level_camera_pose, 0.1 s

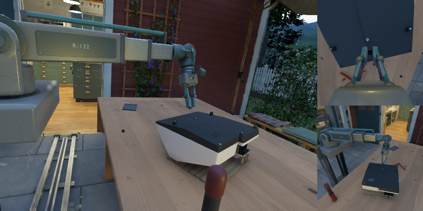R 163 198 797, 19 93 -32, -86 0 -52, 14. Base. Camera 1163, 3 26 96, 100 -10 0
R541549449519593468414500448014 B500500500

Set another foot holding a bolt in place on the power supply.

R544553447521593469418500443010
